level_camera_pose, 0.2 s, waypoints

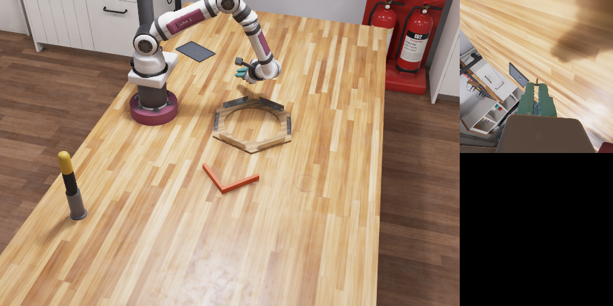R 56 1037 1622, -41 54 74, -41 61 -68, 6. Camera 1107, 1 66 75, 100 -2 0
R514759655459554574459561432006

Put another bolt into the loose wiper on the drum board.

R517759650474547584433554449000
